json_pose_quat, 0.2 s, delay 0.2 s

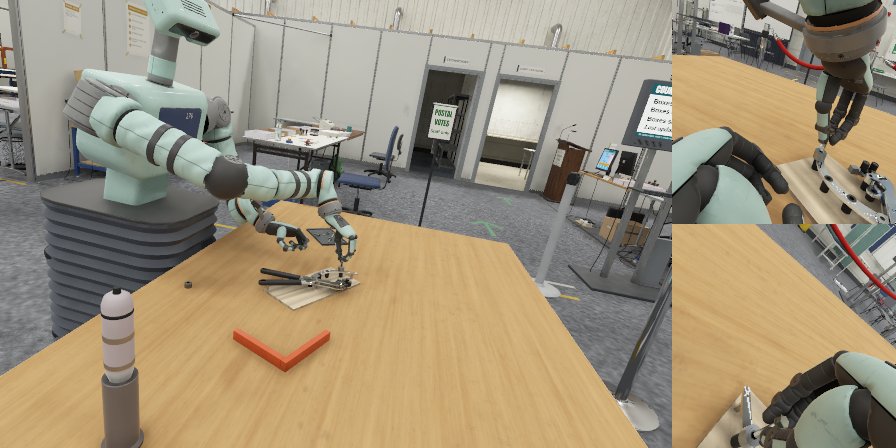R 609 -15 63, 1 -1 -100, 87 -49 1, 0, tips 13 34 103, 19 47 105, 5 45 104. L 487 -16 53, 61 -61 -50, -70 -71 0, 5, tips 15 -27 90, 15 -52 91, 5 -37 62. Base. Camera 739 -945 449, -16 94 -30, 97 21 14
{"right": {"position": [0.609, -0.015, 0.063], "rotation": [0.006, 0.865, 0.502, 0.001], "gripper": 0.000, "thumb": [0.013, 0.034, 0.103], "index": [0.019, 0.047, 0.105], "middle": [0.005, 0.045, 0.104]}, "left": {"position": [0.487, -0.016, 0.053], "rotation": [0.189, 0.802, -0.330, 0.461], "gripper": 0.005, "thumb": [0.015, -0.027, 0.090], "index": [0.015, -0.052, 0.091], "middle": [0.005, -0.037, 0.062]}, "base": [0.000, 0.000, 0.000]}

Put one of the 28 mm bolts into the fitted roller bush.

{"right": {"position": [0.610, -0.015, 0.061], "thumb": [0.013, 0.033, 0.103], "index": [0.019, 0.046, 0.105]}}
